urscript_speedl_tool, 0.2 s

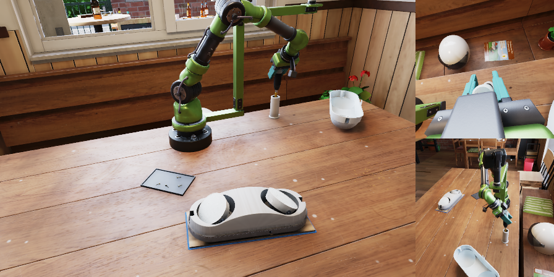R 273 362 1191, -20 76 63, 95 0 30, 35. Camera 556, -2 49 87, 100 5 0

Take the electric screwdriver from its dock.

speedl(in_tool([0.053, -0.002, -0.139, -0.01, 0.37, 0.00]), a=5)
rq_move(255)
